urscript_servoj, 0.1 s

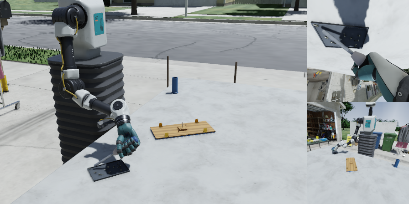R joints 4 13 74 -40 -46 -79, 470 -487 98, 42 -91 -2, 36 19 -91, 0, tips 36 63 103, 19 35 71, 5 34 70, -9 31 65, -22 29 64. Torso joints 430. Base. Camera 995 -1367 692, -39 85 -35, 91 41 -1
servoj([0.0761, 0.2320, 1.2939, -0.6983, -0.8068, -1.3821])
rq_move(255)
set_thumb([0.036, 0.063, 0.103])
set_index([0.019, 0.035, 0.071])
set_middle([0.005, 0.034, 0.070])
set_ring([-0.009, 0.031, 0.065])
set_little([-0.022, 0.029, 0.064])
set_torso([0.430])
set_base([0.000, 0.000, 0.0000])

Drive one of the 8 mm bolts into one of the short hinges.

servoj([-0.0029, 0.2834, 1.4047, -0.6820, -0.7721, -1.2369])
set_thumb([0.035, 0.065, 0.102])
set_index([0.020, 0.045, 0.055])
set_middle([0.005, 0.044, 0.061])
set_ring([-0.010, 0.044, 0.054])
set_little([-0.022, 0.039, 0.045])
set_base([0.000, 0.000, 0.0001])
